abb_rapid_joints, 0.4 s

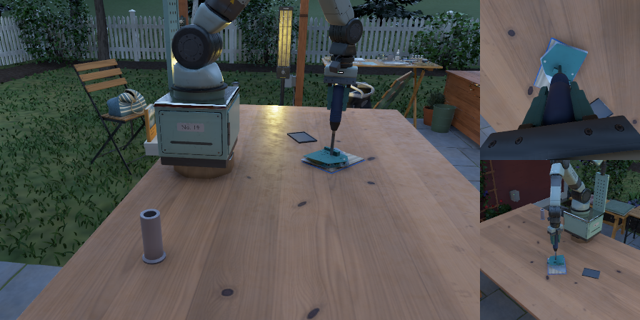R joints 6 35 27 116 -26 36 -42, 411 87 955, -1 0 -100, -99 15 1, 35. Camera 261 -1102 1241, -12 92 -38, 99 13 0
MoveAbsJ [5.7,34.7,27.2,115.7,-26.0,36.1,-42.3], vmax, fine, tool0;
g_MoveTo 35.5;

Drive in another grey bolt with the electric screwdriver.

MoveAbsJ [4.8,35.4,26.2,116.2,-27.2,34.2,-41.2], vmax, fine, tool0;
g_MoveTo 20.0;
